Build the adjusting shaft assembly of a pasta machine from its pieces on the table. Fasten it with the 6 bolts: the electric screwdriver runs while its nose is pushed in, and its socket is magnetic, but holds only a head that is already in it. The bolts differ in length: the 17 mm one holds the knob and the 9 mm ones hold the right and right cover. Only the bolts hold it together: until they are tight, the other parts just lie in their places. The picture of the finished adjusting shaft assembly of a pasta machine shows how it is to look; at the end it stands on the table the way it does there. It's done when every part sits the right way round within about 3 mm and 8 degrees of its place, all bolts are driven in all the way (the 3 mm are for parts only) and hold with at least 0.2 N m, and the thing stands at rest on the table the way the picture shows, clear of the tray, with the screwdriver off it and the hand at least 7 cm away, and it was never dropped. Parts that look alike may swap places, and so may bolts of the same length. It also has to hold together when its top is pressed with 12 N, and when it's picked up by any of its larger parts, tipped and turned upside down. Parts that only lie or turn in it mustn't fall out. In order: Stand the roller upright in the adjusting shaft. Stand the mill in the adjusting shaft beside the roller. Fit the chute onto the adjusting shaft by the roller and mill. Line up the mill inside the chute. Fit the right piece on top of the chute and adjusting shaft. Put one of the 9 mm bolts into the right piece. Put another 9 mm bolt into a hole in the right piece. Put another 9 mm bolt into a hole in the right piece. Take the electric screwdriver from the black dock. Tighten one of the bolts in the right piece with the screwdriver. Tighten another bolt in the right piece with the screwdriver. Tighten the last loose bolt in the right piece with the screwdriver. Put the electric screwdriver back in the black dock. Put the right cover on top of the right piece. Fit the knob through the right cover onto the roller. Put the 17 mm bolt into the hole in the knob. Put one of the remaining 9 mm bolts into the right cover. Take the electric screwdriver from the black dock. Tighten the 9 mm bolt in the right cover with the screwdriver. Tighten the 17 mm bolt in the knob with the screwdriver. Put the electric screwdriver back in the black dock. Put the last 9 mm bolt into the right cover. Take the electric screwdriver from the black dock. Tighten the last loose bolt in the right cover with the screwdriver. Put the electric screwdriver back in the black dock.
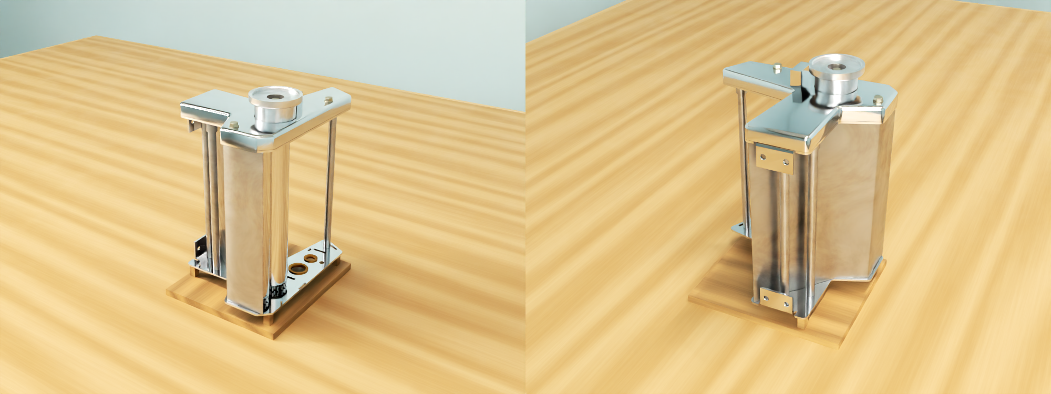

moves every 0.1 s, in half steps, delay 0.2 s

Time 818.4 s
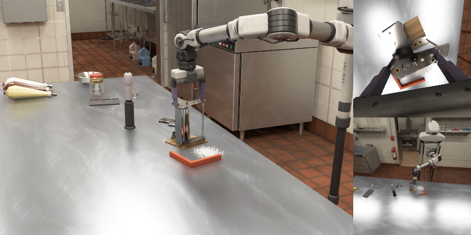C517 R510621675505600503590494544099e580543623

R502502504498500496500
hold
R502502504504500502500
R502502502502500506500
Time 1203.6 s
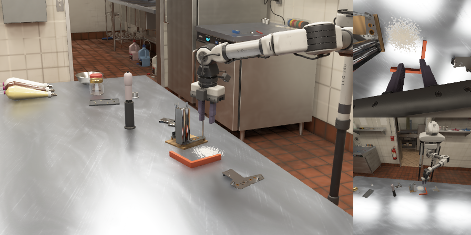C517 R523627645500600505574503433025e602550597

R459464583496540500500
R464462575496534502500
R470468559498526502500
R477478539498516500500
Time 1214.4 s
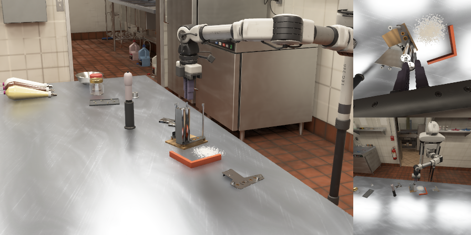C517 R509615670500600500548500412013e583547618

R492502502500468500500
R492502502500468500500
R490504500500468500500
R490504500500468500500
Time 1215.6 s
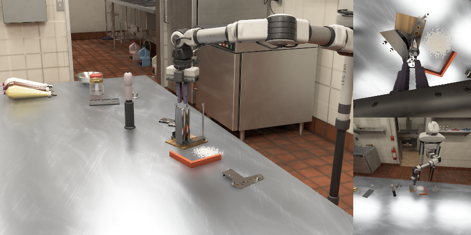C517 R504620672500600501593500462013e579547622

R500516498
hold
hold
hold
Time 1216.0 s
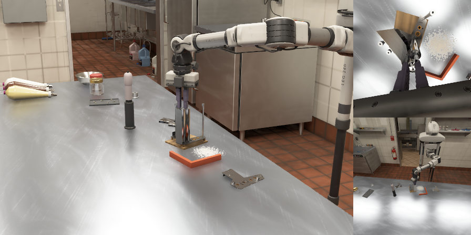C517 R504624671500600501593500464013e579550623

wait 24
R500500500500500500487
hold
hold
hold
hold
hold
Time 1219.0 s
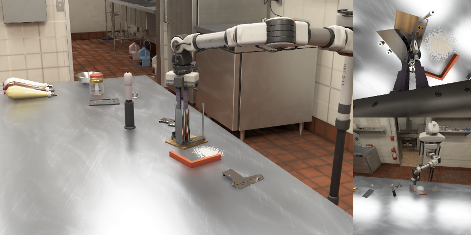C517 R504624671500600501593500464007e579550623

R502504502
hold
R500500500
hold
hold
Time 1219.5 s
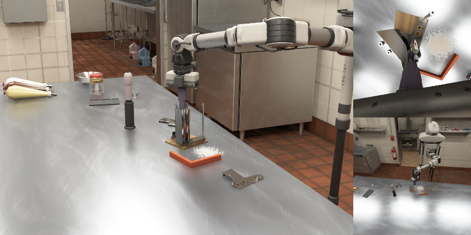C517 R504624671500600501593500464000e579550623

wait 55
R500498500
hold
R500498500
hold
hold
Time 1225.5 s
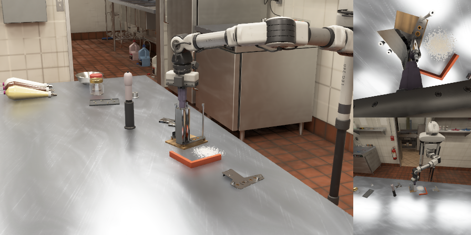C517 R504624671500600501593500464000e579549623

hold
hold
hold
hold
R500500500500500500514
R500500500500500500513
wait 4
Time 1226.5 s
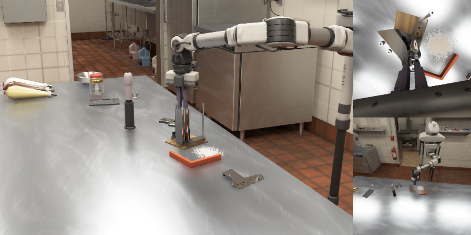C517 R504623671500600501593500464013e579549622

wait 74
R500504500
R500506500
hold
hold
hold
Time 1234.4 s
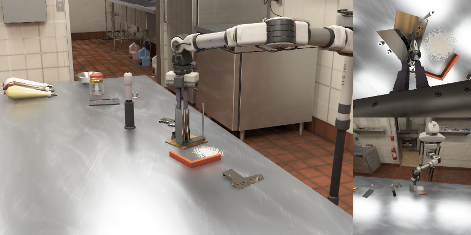C517 R504624671500600501593500464013e579550622

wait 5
R500502500
hold
hold
R500502502
hold
R500502500
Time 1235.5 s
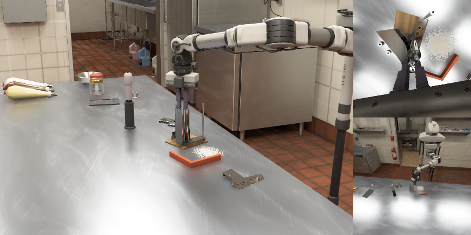C517 R504625671500600501593500464013e579550623

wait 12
R500502500498500500487
hold
R500502500500500500500
hold
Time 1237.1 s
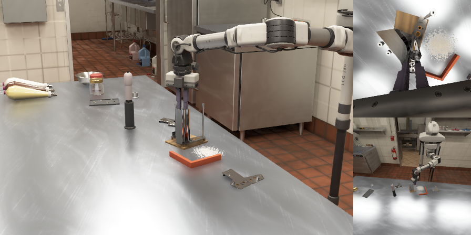C517 R504625671500600500593500464013e578550623

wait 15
R500500500
R500500500500504500500
R500500500500518500500
R500502498500530500500
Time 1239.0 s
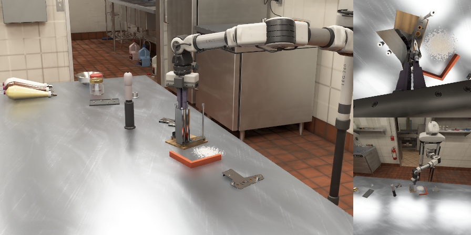C517 R504625671500600500593500464006e579550623

R500502498500536500500
R500500498500536500500
R502500500500536500500
R502500500500536500500
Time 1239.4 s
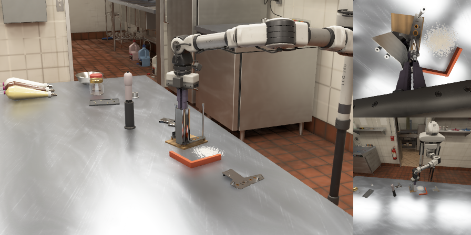C517 R504625671500600500585500447006e579550622

R502502498500536500500
R500502498500536500500
R500502498500536500500
R500502500500536500500
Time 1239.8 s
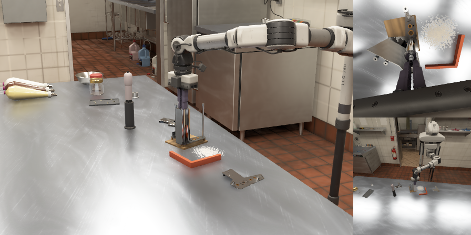C517 R504625671500600500568500426006e579551622

R502502500500536500500
R502502500500536500500
R500502498500536500500
R500500498500532500500
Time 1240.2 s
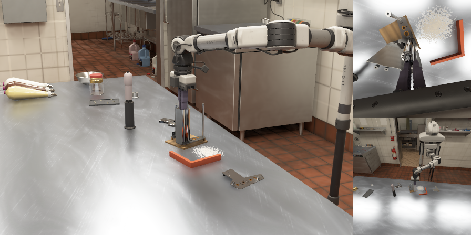C517 R505625671500600500546500411006e579552621

R500500500500518500500
R500502500
hold
hold
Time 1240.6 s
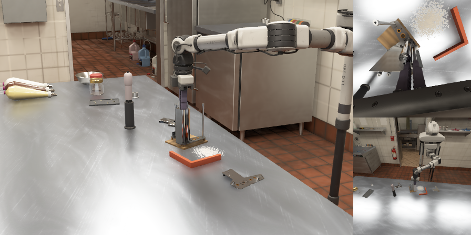C517 R505625671500600500526500403006e579552621

hold
hold
Re500492502
hold
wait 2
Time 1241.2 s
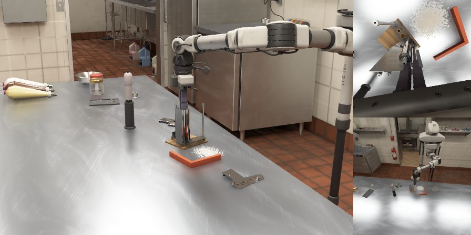C517 R505625671500600500525500403006e579552621

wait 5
R500500500
hold
R498498500
hold
hold
hold
